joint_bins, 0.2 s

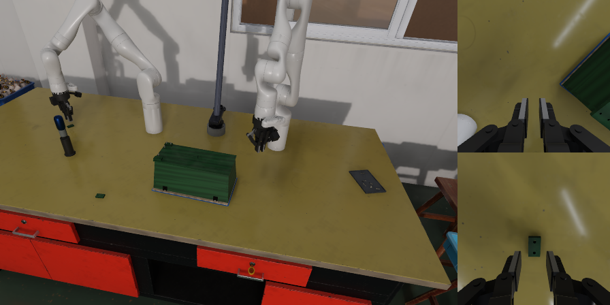R joints -106 45 -40 104 39 46 16, 139 -772 62, 0 0 -100, 50 86 0, 30. L joints 19 11 6 120 -2 52 -47, 359 253 183, -4 0 -100, 58 -81 -2, 13. Camera 1310 262 809, -81 -11 -58, -17 98 5

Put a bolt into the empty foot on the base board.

128 128 128 128 128 128 128 89 110 122 139 145 127 116 143 38
